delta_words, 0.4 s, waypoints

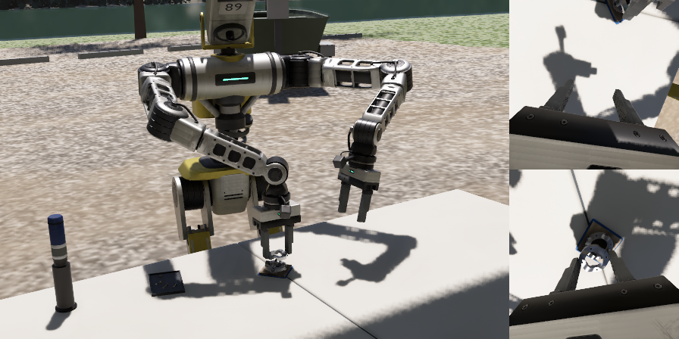R 38 629 1457, 0 100 -1, -90 0 -44, 52. L 231 550 1506, -18 98 -9, -46 0 89, 72. Base. Camera 1435, -1 27 96, 100 3 0

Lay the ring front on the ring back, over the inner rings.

R left 5 up 11 near 17 close 10 L right 0 B500500500
